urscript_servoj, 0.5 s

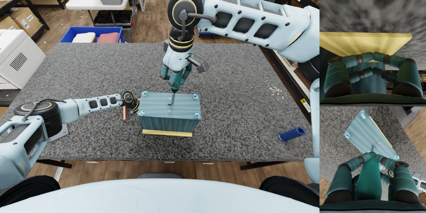R joints 101 28 -86 103 -81 96 121, 434 -52 1109, 4 0 -100, -70 71 -3, 5, tips 22 -11 128, 19 11 128, -19 4 126, -19 -8 127. L joints 58 29 -98 71 -62 38 11, 463 21 775, -5 -67 -74, 100 -6 0, 0, tips 19 6 108, 19 -6 107, -19 -6 108, -19 6 108. Torso joints 751. Base. Head 0 58. Camera 124 0 1437, 53 0 -85, 0 -100 0
servoj([1.7562, 0.4838, -1.4959, 1.7957, -1.4184, 1.6768, 2.1172]) # right
rq_move(243) # right
set_thumb([0.022, -0.011, 0.128]) # right
set_index([0.019, 0.011, 0.128]) # right
set_middle([-0.019, 0.004, 0.126]) # right
set_ring([-0.019, -0.008, 0.127]) # right
servoj([1.0138, 0.5120, -1.7100, 1.2340, -1.0745, 0.6630, 0.1954]) # left
rq_move(255) # left
set_thumb([0.019, 0.006, 0.108]) # left
set_index([0.019, -0.006, 0.107]) # left
set_middle([-0.019, -0.006, 0.108]) # left
set_ring([-0.019, 0.006, 0.108]) # left
set_torso([0.751])
set_base([0.000, 0.000, 0.0000])
set_head([0.0011, 1.0132])

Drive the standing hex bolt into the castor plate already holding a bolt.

servoj([1.7756, 0.4746, -1.4802, 1.7817, -1.3988, 1.6973, 2.1172]) # right
rq_move(255) # right
set_thumb([0.018, 0.008, 0.118]) # right
set_index([0.019, -0.020, 0.107]) # right
set_middle([-0.019, -0.020, 0.109]) # right
set_ring([-0.019, 0.018, 0.109]) # right
servoj([1.0133, 0.5127, -1.7102, 1.2351, -1.0748, 0.6621, 0.1951]) # left
set_thumb([0.019, 0.004, 0.106]) # left
set_index([0.019, -0.002, 0.105]) # left
set_middle([-0.019, -0.002, 0.105]) # left
set_ring([-0.019, 0.002, 0.105]) # left
set_base([0.000, 0.000, -0.0002])
